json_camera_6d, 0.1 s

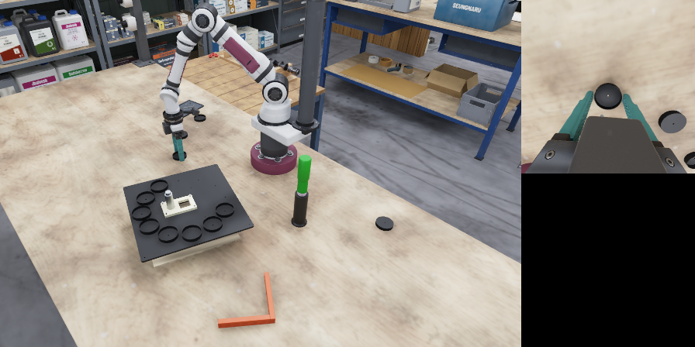R -304 -75 1395, 0 80 60, -43 -55 72, 56. Camera 810, 1 -79 -61
{"arm": {"position": [-0.304, -0.075, 1.395], "rotation": [-0.902, 0.258, -0.346, -0.432, -0.547, 0.718], "gripper": 0.056}}

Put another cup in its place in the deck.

{"arm": {"position": [-0.304, -0.073, 1.397], "rotation": [-0.903, 0.254, -0.347, -0.430, -0.551, 0.715], "gripper": 0.053}}
